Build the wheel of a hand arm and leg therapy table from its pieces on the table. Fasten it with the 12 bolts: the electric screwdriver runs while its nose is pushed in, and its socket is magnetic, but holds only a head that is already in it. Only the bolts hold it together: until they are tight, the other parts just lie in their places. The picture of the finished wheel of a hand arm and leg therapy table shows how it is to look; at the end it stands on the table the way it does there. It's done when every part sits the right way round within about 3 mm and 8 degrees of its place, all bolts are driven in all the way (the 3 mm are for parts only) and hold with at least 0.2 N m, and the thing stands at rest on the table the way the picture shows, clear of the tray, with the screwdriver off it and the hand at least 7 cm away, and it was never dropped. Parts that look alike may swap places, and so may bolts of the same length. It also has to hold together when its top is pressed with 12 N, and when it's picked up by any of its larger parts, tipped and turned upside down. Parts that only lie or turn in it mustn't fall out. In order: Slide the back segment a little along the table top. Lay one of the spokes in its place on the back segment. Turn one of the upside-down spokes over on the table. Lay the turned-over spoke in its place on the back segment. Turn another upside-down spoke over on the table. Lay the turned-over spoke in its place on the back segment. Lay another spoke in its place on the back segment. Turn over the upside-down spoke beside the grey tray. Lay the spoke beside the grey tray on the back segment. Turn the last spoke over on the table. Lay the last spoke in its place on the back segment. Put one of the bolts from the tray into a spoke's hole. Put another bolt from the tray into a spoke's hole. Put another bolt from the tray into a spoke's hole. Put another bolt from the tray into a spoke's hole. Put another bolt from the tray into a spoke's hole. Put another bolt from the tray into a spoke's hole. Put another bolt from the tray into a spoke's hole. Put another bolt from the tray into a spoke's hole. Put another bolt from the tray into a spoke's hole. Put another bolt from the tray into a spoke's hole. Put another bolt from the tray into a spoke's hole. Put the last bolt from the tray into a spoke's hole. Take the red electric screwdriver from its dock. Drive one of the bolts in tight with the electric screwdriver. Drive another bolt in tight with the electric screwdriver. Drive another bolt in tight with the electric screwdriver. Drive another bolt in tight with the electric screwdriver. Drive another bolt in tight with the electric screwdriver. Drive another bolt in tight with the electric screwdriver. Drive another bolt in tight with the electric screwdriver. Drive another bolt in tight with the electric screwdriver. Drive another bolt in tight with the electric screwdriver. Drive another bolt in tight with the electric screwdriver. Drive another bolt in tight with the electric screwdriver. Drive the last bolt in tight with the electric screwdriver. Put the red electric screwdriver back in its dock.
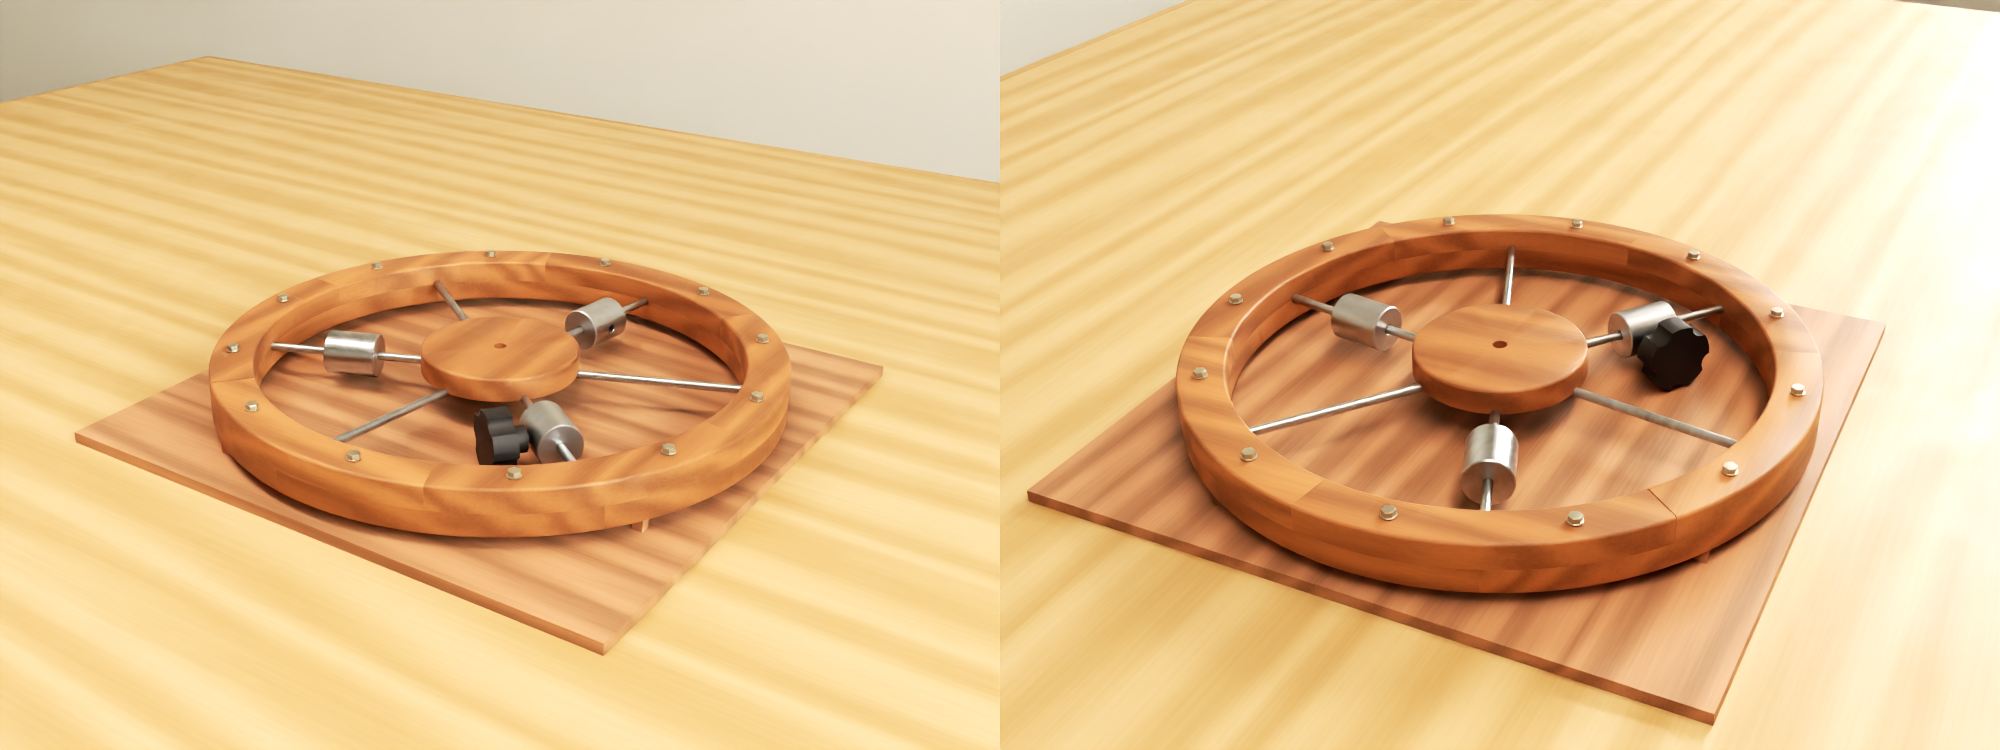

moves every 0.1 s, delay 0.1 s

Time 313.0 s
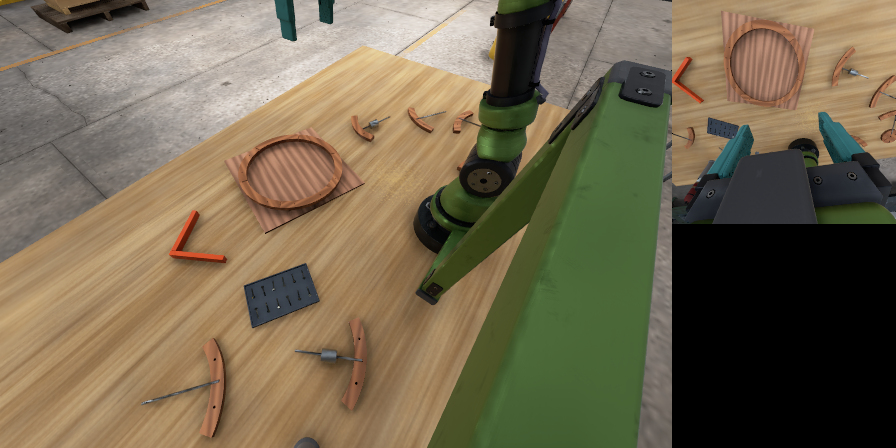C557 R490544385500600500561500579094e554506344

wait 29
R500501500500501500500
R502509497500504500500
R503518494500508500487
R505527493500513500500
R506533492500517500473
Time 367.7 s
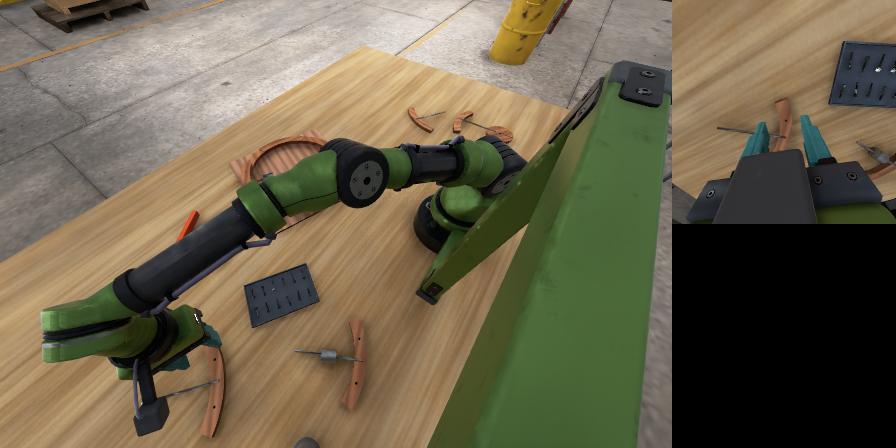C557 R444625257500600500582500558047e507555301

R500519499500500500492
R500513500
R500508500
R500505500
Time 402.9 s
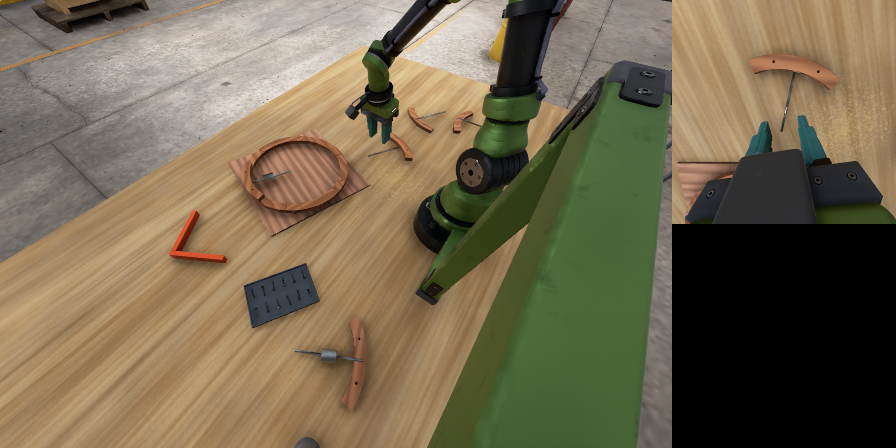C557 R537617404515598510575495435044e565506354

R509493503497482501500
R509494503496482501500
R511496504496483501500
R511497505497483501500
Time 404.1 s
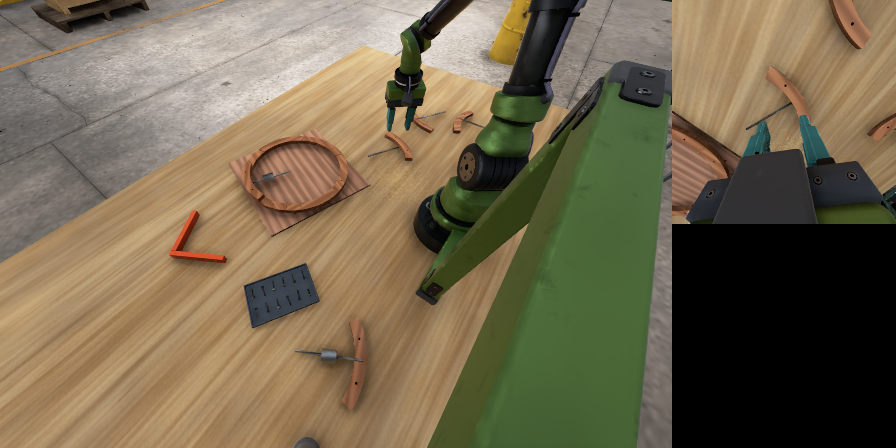C557 R552614409504600501599496510044e573506355

R513507506497482502500
R512507505497484501500e500503509
R511507503498487500500
R506505502499492500500
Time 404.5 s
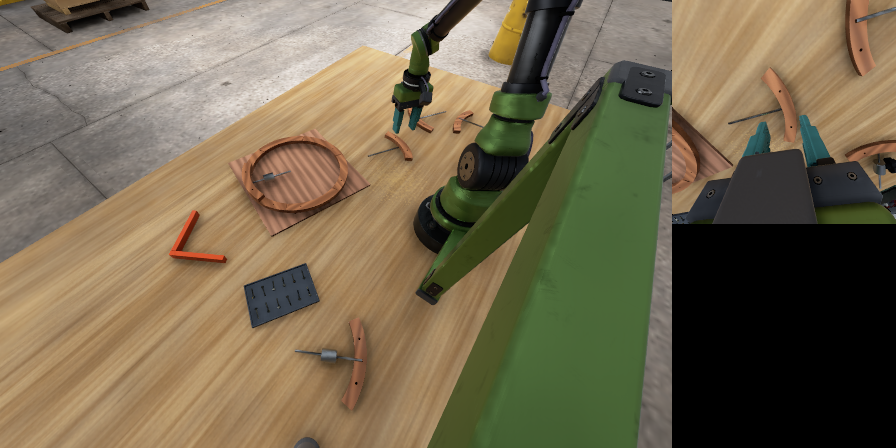C557 R557617411501600497594500534044e574507359

hold
hold
R500500500500500500500
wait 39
R500504500
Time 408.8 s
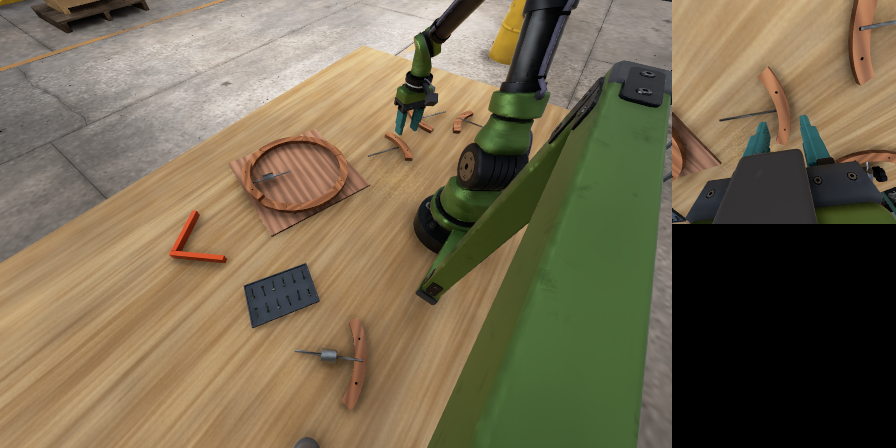C557 R558618412501600497592500539044e574507360

R500511500500500500503
R500518500501500500500
R500521500501500501496
R500520500
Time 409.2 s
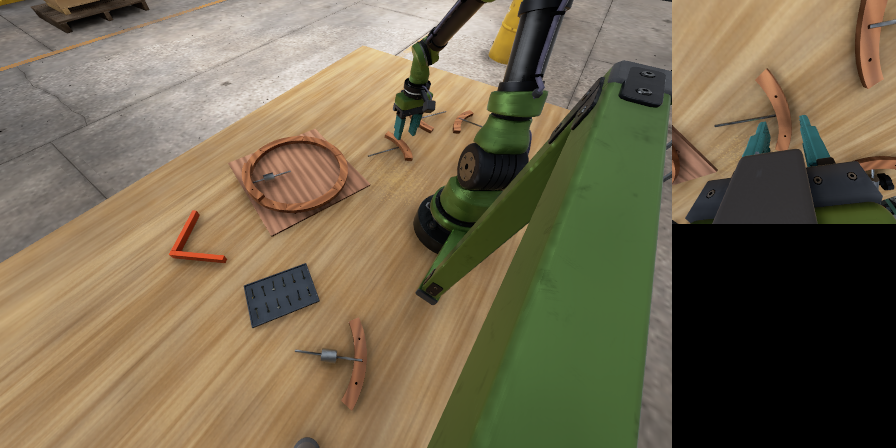C557 R558625412501600498592500539045e574509364

R501516500500500500492
R500511499
R500507499
R500505500
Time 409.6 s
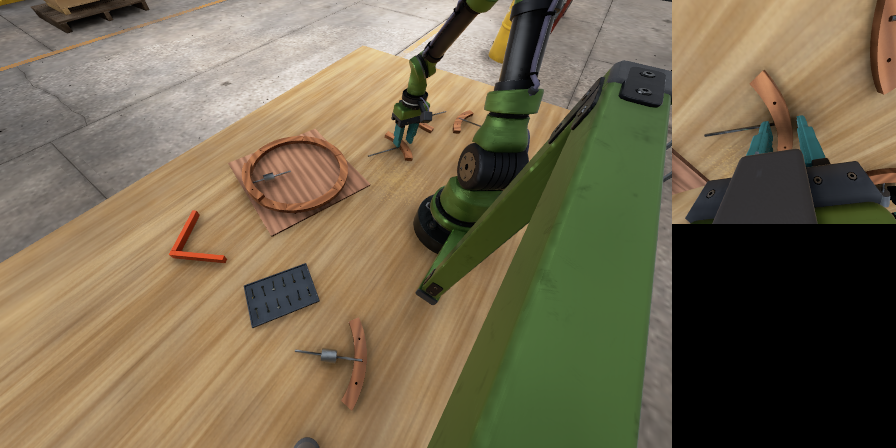C557 R558631412501600498592500539037e573511368

R500504500
R500503500
R500502500
hold
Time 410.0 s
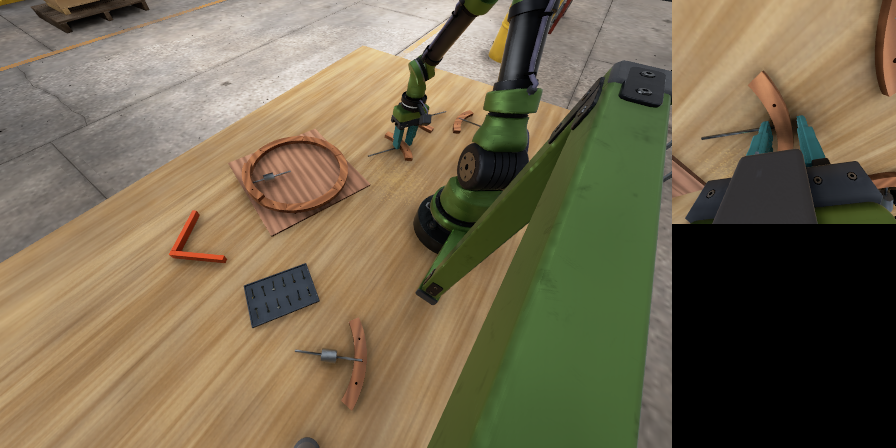C557 R558632412501600497592500539037e573512369

hold
R500500500501500500463
hold
R500500500500500500500
hold
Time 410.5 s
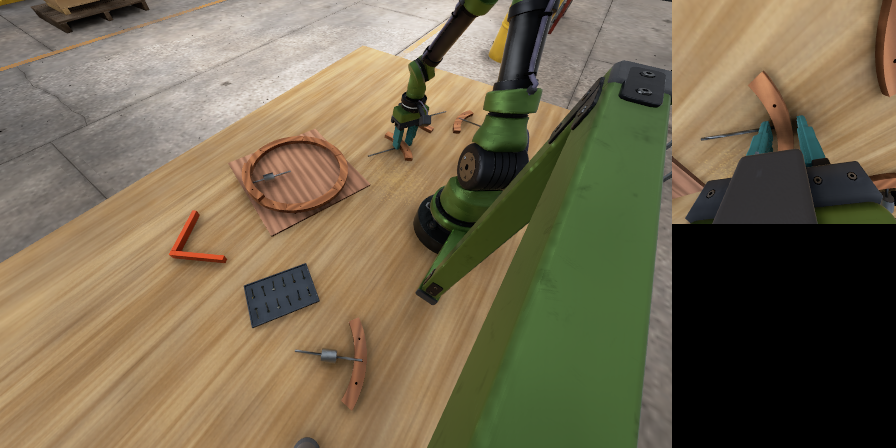C557 R558632412501600498592500539027e573512369

hold
hold
R500497500
R500490500
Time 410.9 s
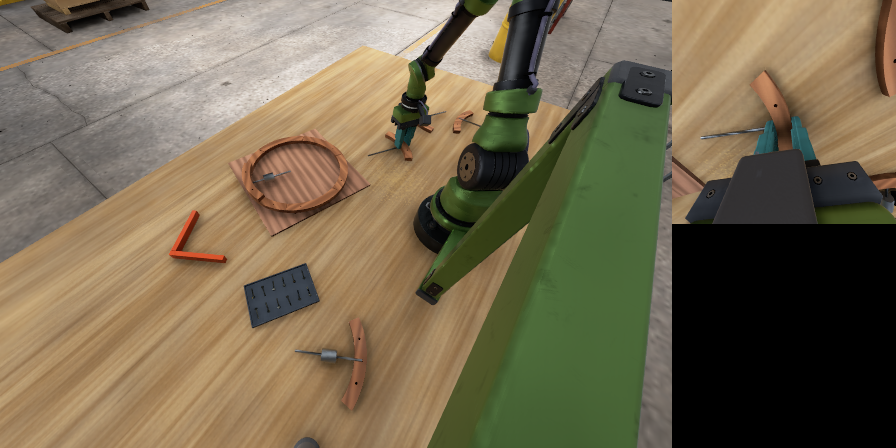C557 R558631412501600498592500539023e573512369

R500481500
R500473500
R500471500
R500476500
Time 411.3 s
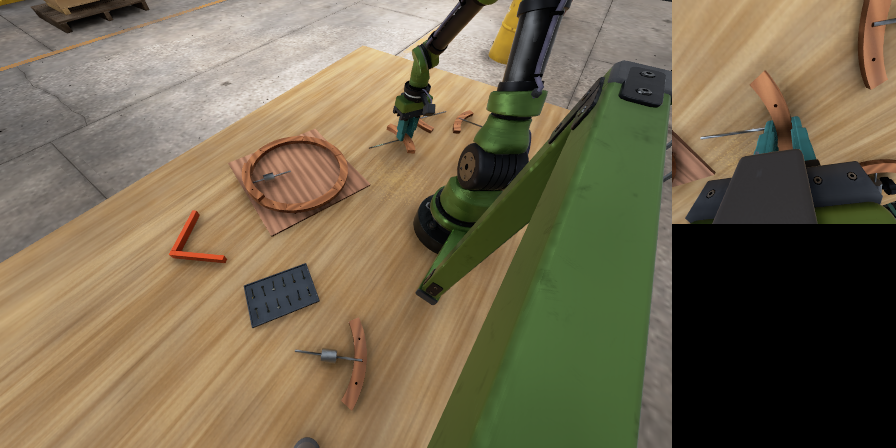C557 R558620412501600498592500539023e574508361

R500483500e496495488
R500492500
hold
hold
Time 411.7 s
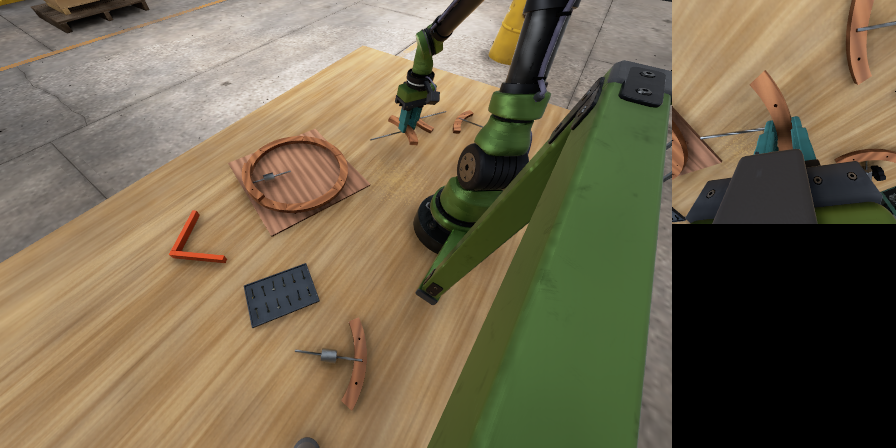C557 R558617412501600498592500539023e573507357

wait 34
R496499499
R489497497500499500500
R480495494500498500500
R471495491500498501500
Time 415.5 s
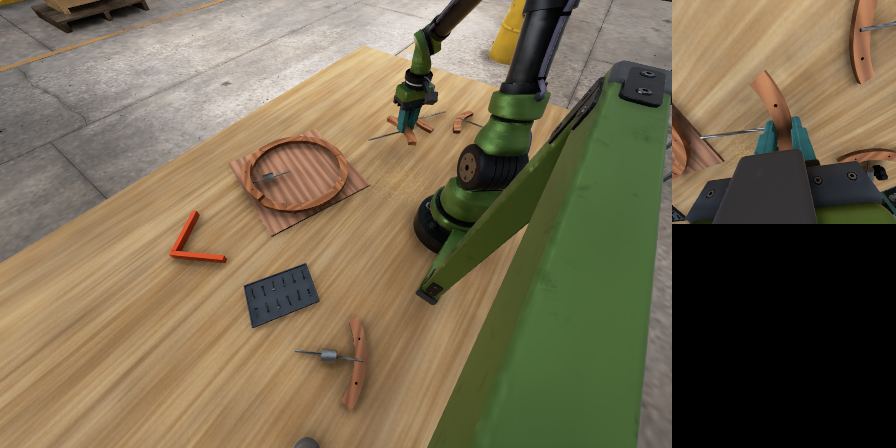C557 R555616411501600498592500540023e572506356

R463495488500497501500
R458495485
R455496485500498501500
R455497487501498501500
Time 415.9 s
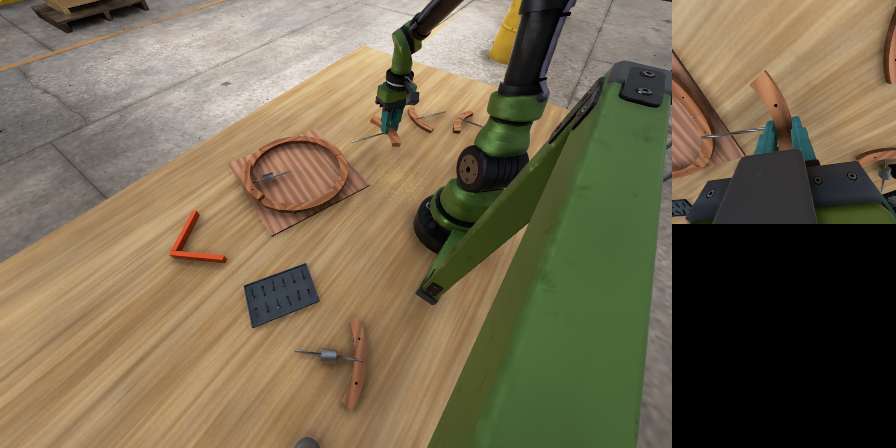C557 R538614405500600498590500543023e567506355

R455499487502498501500
R456500487
R459501487501499501500
R463503488501500501500
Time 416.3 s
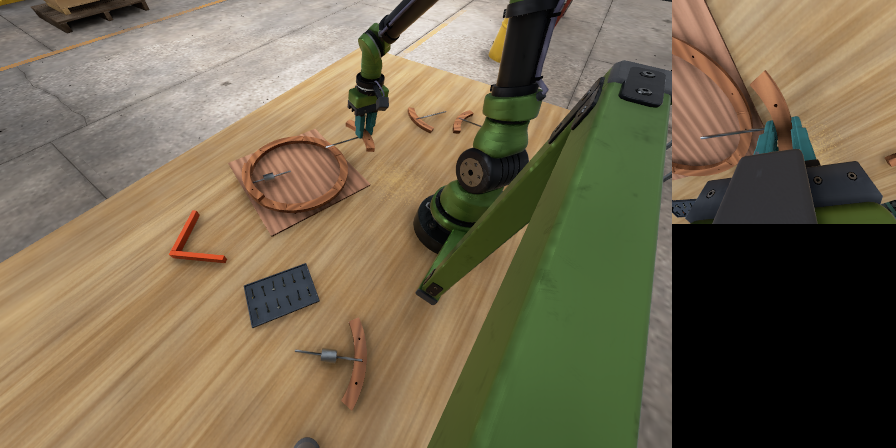C557 R519613399500600500589500545023e561507356

R471506491501500501500
R482508495
R491508498
hold
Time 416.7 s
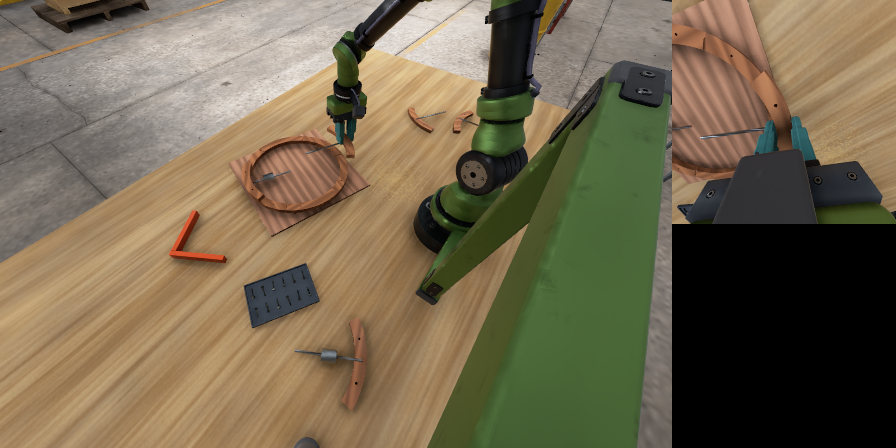C557 R508617396499600501589500545023e556510359

R500501500
hold
hold
hold
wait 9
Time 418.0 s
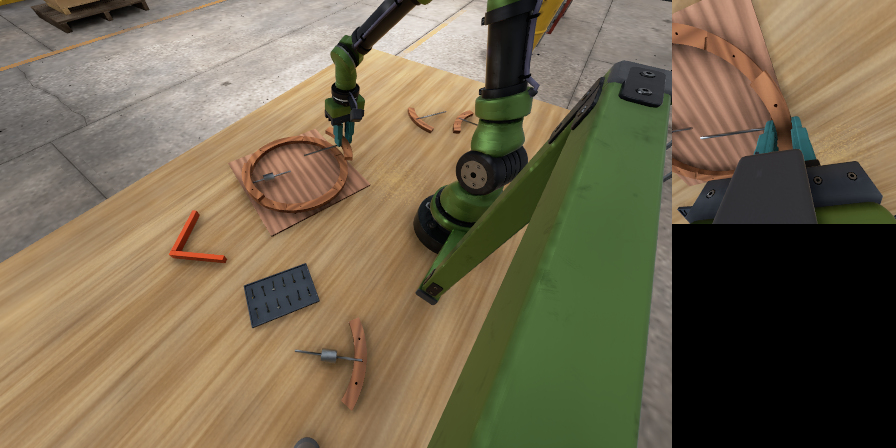C557 R508617396499600501589501545023e556510359

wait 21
R498505499
R493516497
R491522496
R493517497
hold
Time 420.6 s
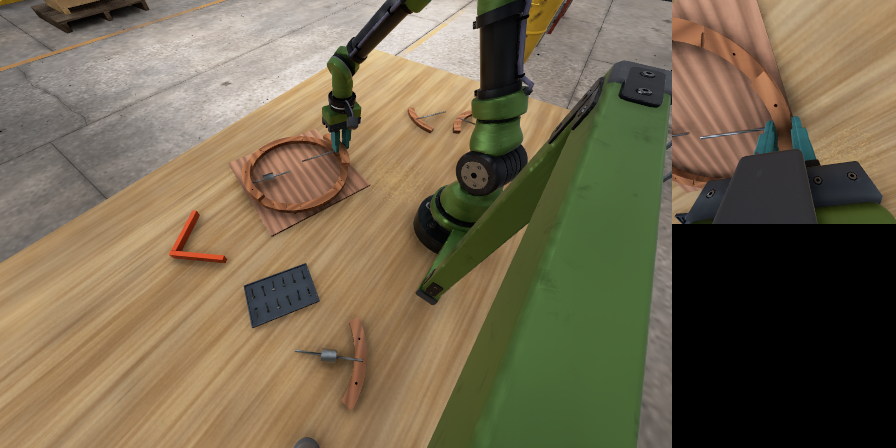C557 R505624395499600501589500545023e552513362

hold
hold
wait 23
R500501500
R500504499
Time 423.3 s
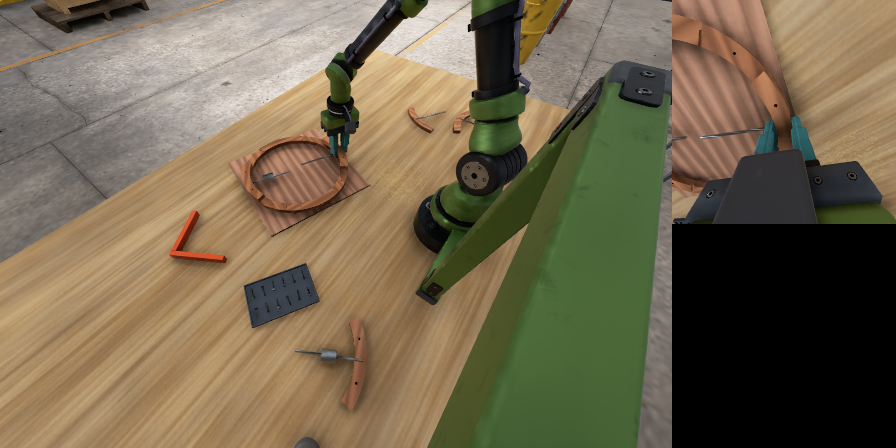C557 R505624395499600501589501545023e552513363

R500507499499500499500
R500506499
hold
hold
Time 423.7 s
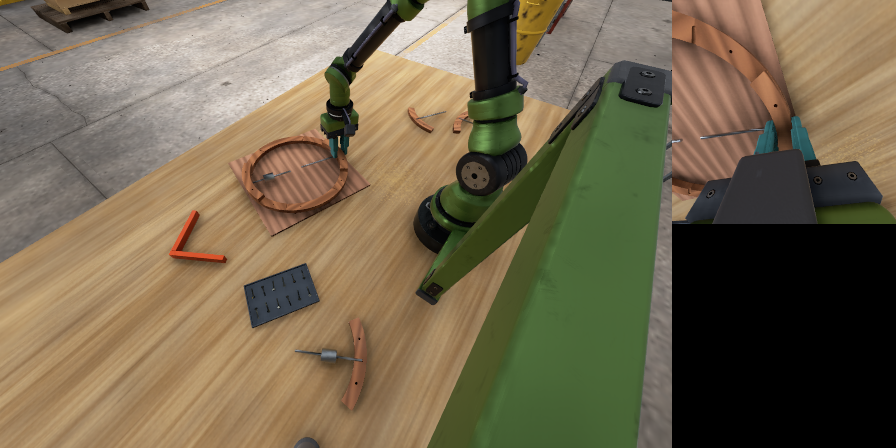C557 R505626394500600500589500545023e551514364

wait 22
R500501500500500500515
hold
hold
hold
hold
hold
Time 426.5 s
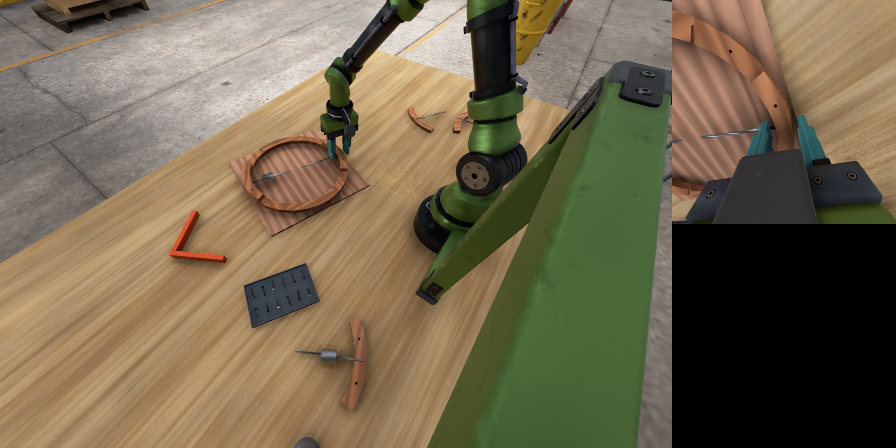C557 R505627394500600500589500545038e551514364

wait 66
R500499500
R502492501500501500500
R506484504500502500503
R515480509501507500500
R524480515502513500495
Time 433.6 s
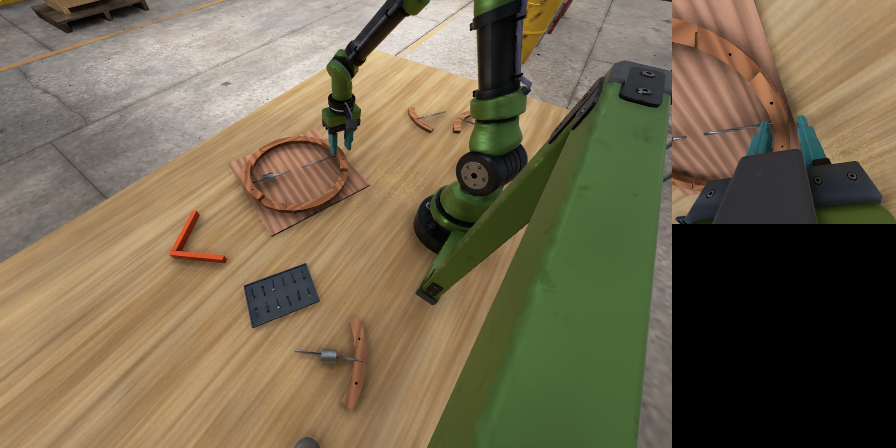C557 R508621396500600501591500541038e554511361

R531484520503517499500
R534489523503517499492
R534492524503518499500
R533494523503518498500
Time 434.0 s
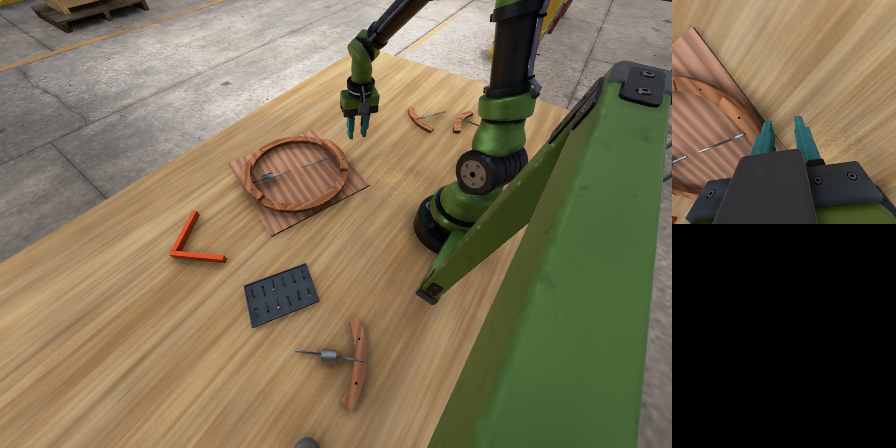C557 R524615407502600506599497512030e560508357

R533496522503518498500
R533497522504518499496
R532498522504518499500
R531499521503517498500
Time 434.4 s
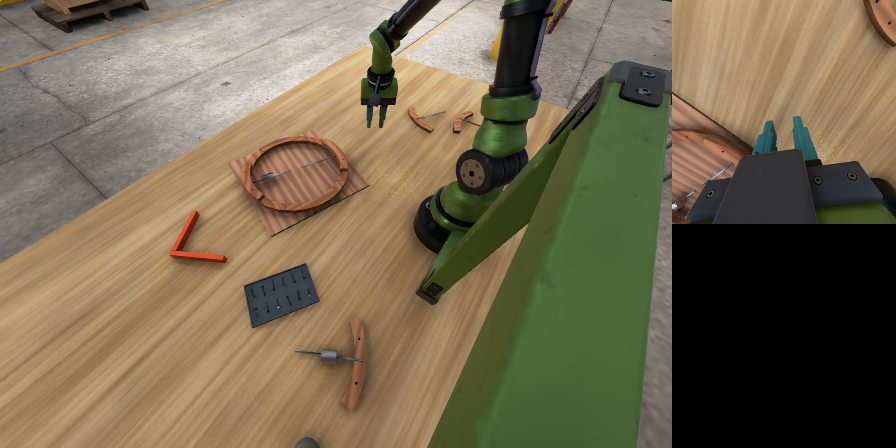C557 R536614415505599510599496488026e563507357

R531499521503517498500
R530499520504518499500
R529499520504518499500
R529500520503518498500
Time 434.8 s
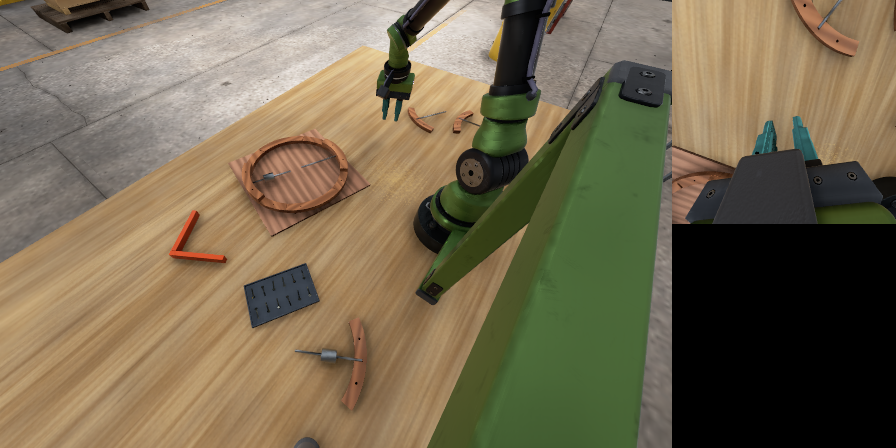C557 R551613426511599513591495459026e564508360

R530500520503518498500
R530500520504517499500
R530500520504517499500
R531501521503518498500
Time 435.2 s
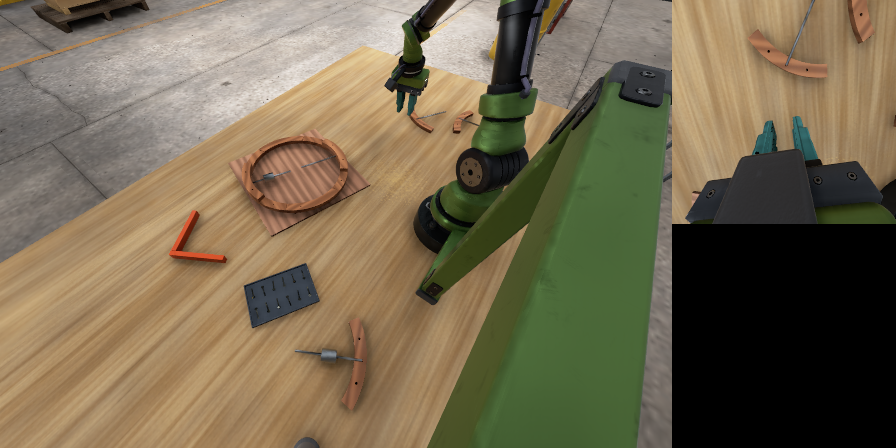C557 R564613434516598514577496436026e564510364

R533502521503518498500
R534502521504518498500
R534502522504518498500
R535503523503517498500
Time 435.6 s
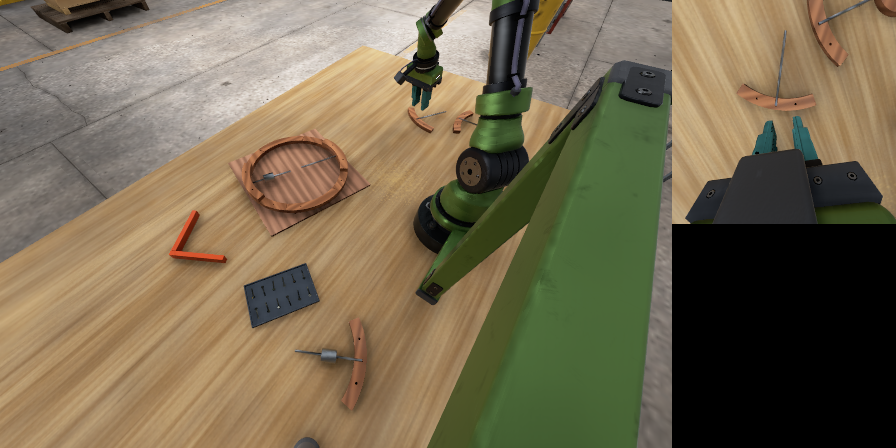C557 R579615444523596513556498417026e564514371

R535503523503516498500
R534503523503515498500
R527502518503512498500
R518501511502507498500
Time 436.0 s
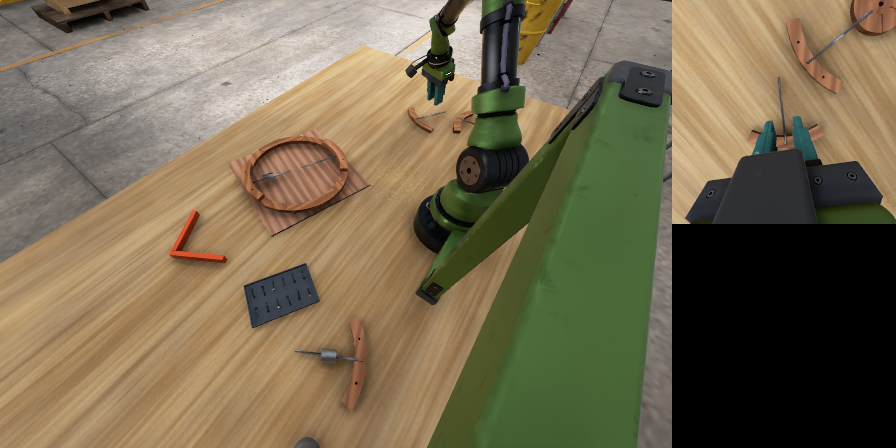C557 R592616452528595511539500408026e566520380

R509501505501503499500
hold
R500500501
hold
hold
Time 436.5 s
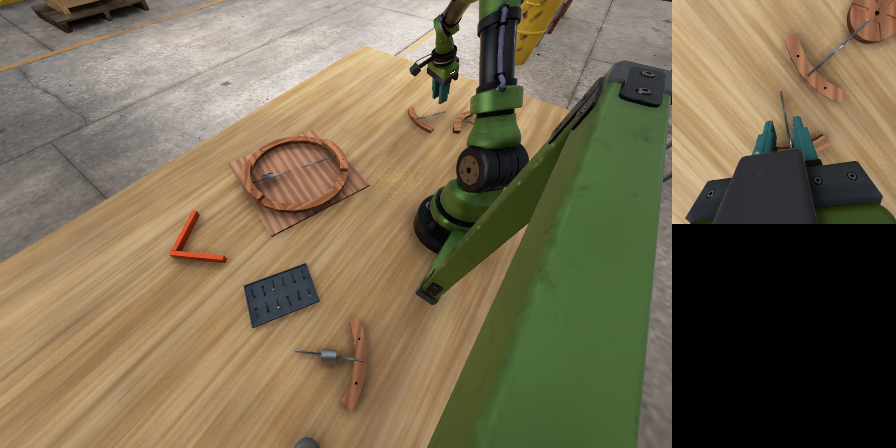C557 R594616453529595511537500407026e566521381

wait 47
R506504502
R514508505500500500503
R524513509
R531516512500500500495
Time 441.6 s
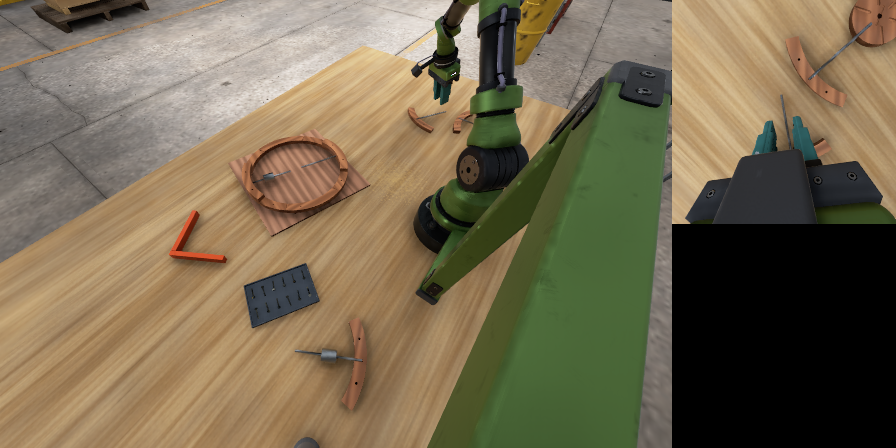C557 R598618455529595511537500407026e569524384

R527520510
R516522506501500500487
R507520503501500500500
R502515501
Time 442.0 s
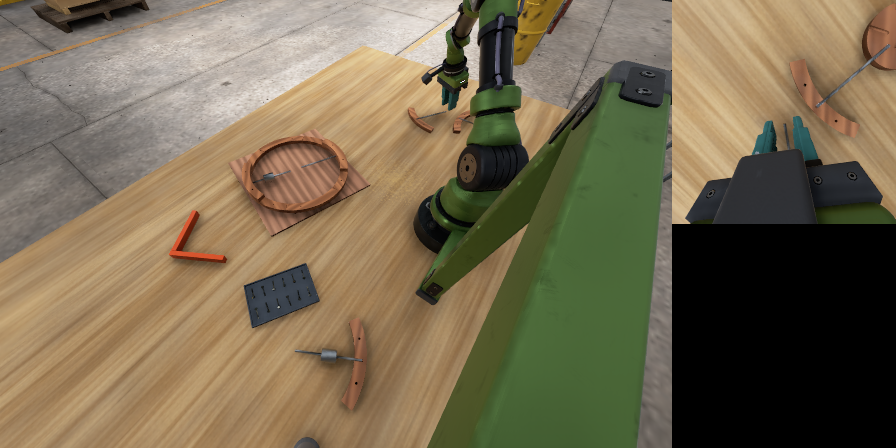C557 R607627459529595512537500407016e573530390

R500508500e504503503
R500504499
R500502500
R499502500
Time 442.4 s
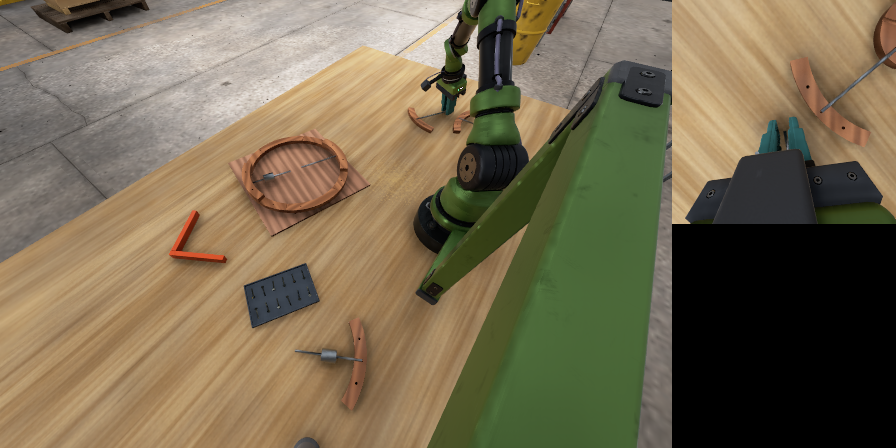C557 R607630459529595512537500407016e574531391

hold
hold
R500500500500500500491
hold
hold
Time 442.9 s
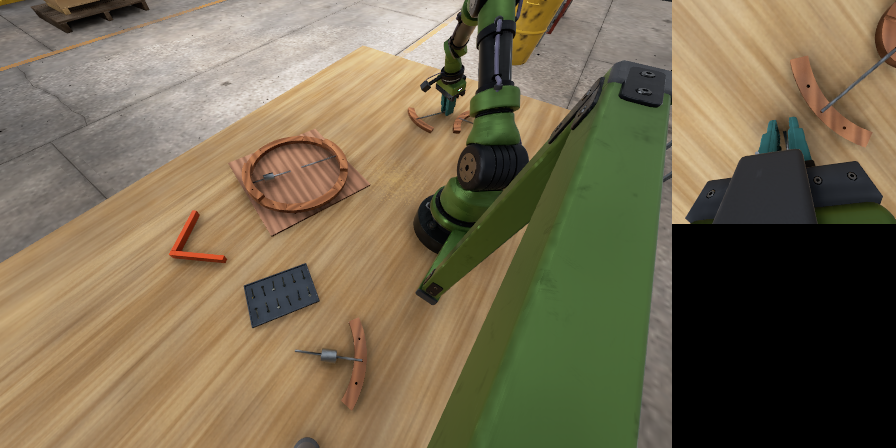C557 R607631459529595512537500407013e574531391

hold
R500500500500500500497
hold
R500500500500500500503
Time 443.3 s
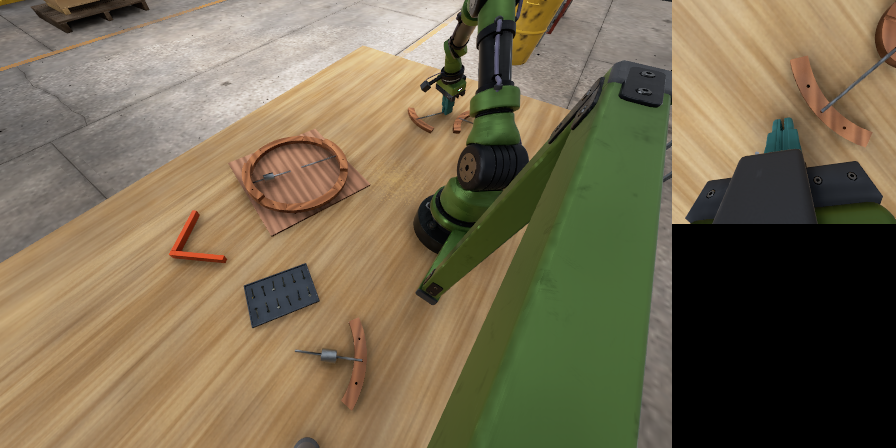C557 R607631459529595512537500407003e574531391

hold
hold
hold
hold
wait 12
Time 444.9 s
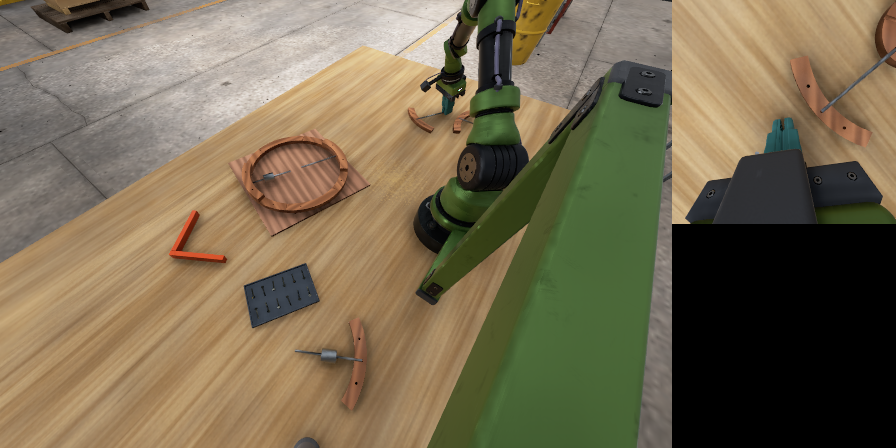C557 R607631459529595512537500407004e574531391

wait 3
R500499500
R499492500499500501500
R499484500499500502500
R496475499499500504500
R491468497498500505500
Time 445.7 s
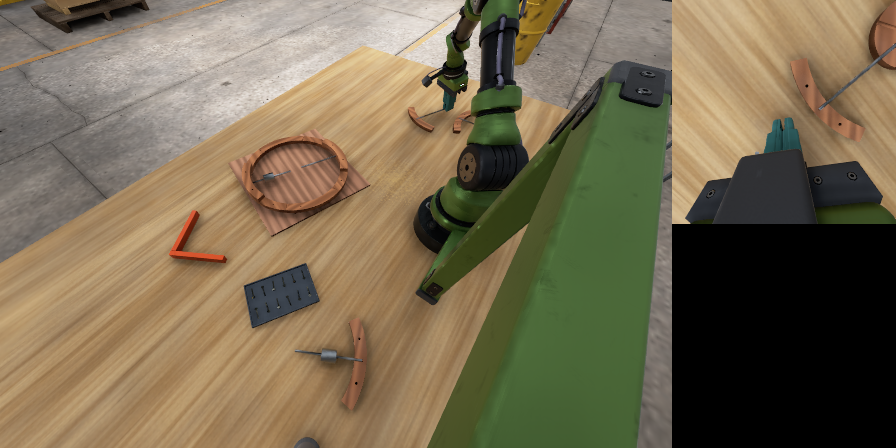C557 R606622458524596510537500407004e575528388

R487466495497500505500
R484467493497500506500
R479470492498500506500
R476474490498500505500
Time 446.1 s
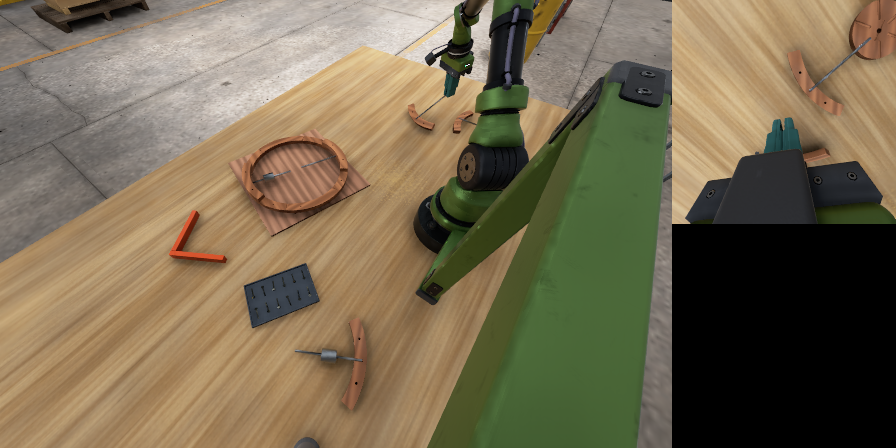C557 R598609455517598507537500407004e575521382

R478481491498500504500
R484487493498501503500
R490493496
R496498499500500501500
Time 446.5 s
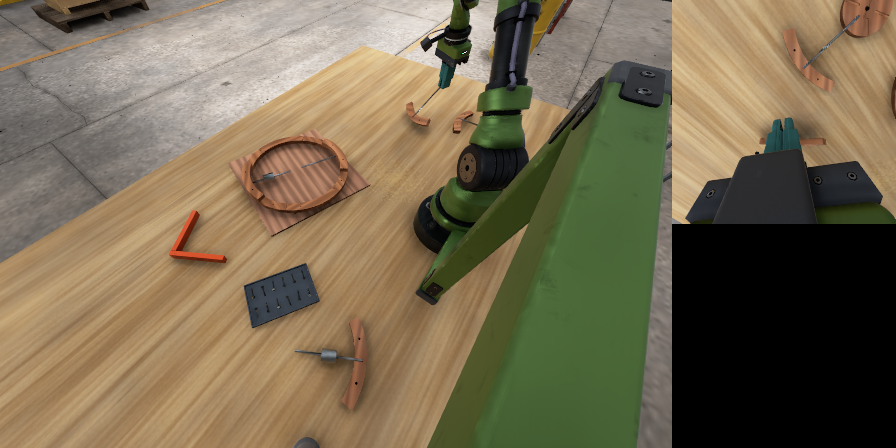C557 R592604453513599505537500407004e573518378

hold
hold
hold
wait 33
R499495500
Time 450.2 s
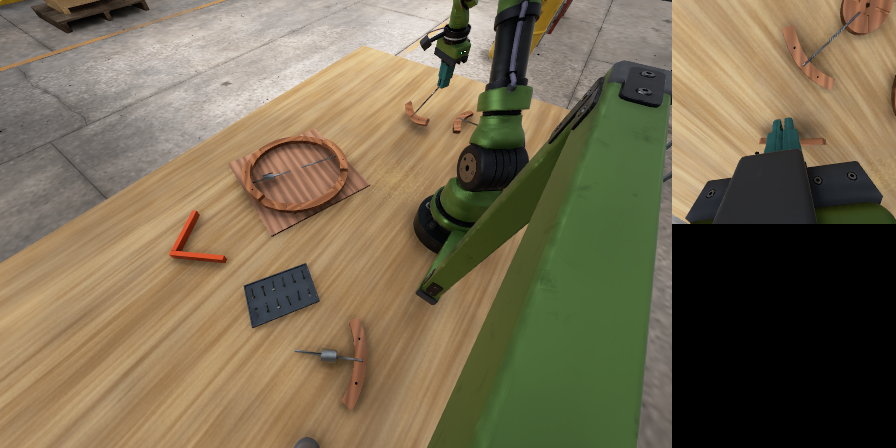C557 R592604453513599505537500407004e573518378

R498486499500499499500
R494477498503497497500
R490470495507494493500
R485470492509491490500
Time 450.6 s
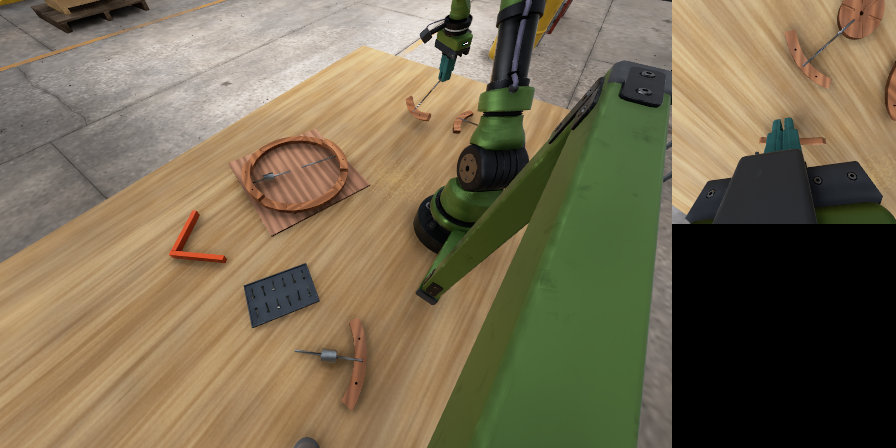C557 R589593451520597513543504410004e571514372

R481473490509490489500
R479478489509490489500
R477484489510490489500
R475490488510490489500
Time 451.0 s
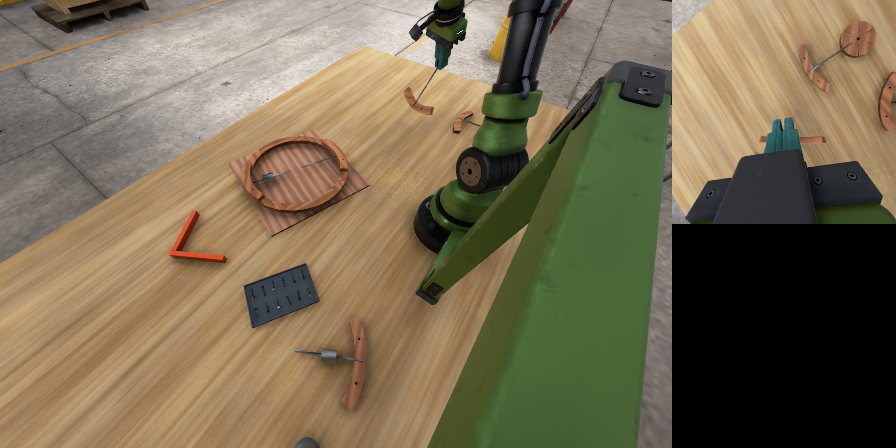C557 R580585447531591529556508417004e567507357

R474494488510490489500
R474497488509490489500
R473498487509490489500
R473499486510490489500
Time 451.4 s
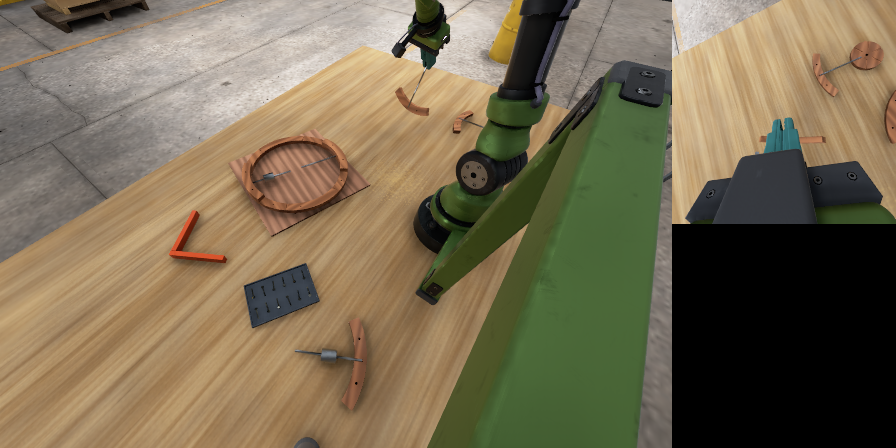C557 R569583441539579547569508428004e566504347

R473500486510490490500
R474503487510490490500
R474509487510490489500
R474515488510490489500
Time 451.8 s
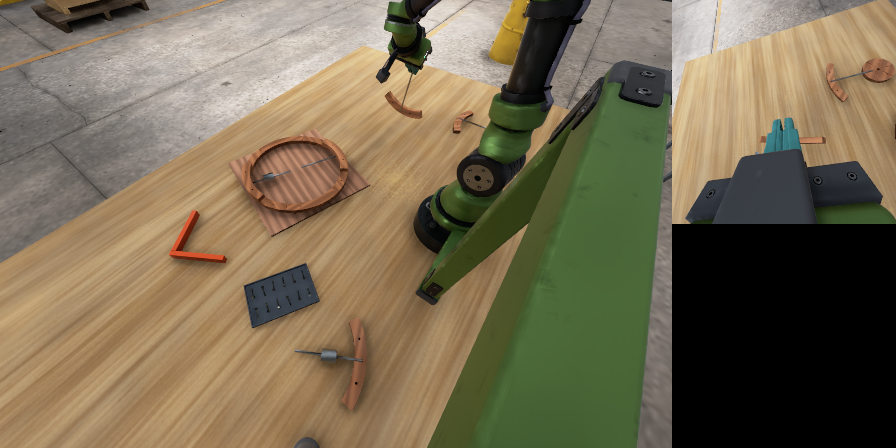C557 R556586435542561567582506443004e565503343

R474520489509490489500
R477525488508491490500
R481528487506493493500e475510516
R485527485502496497500
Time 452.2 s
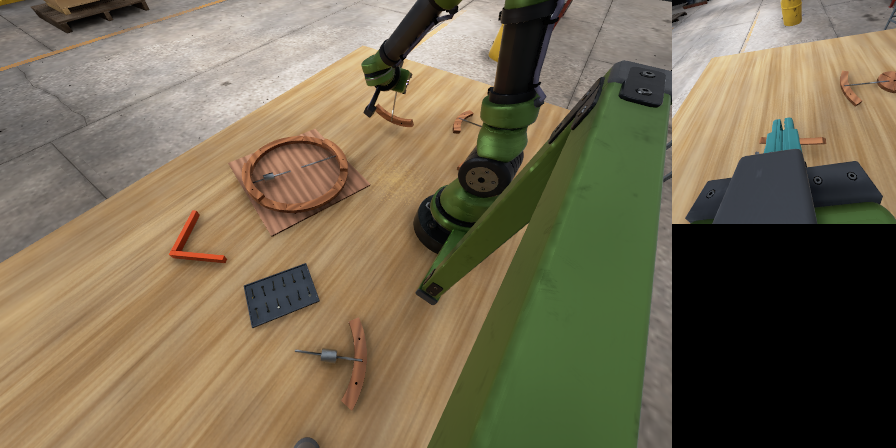C557 R547595430541549577588501453004e555507348

R487525480496499502500
R486522476490500505500
R488520476485500507500
R489519479484500508500
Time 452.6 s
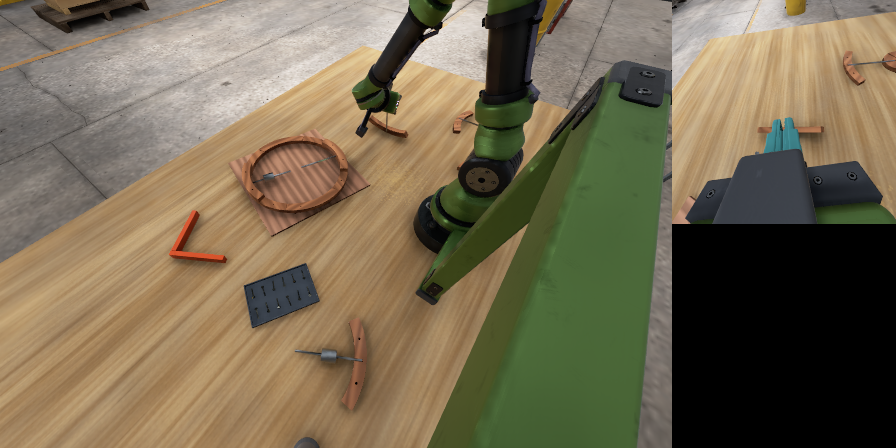C557 R542605420537560571589500454004e553507348

R489522480483500509500
R490524482483500509500
R491525484483500509500
R492526485483500509500
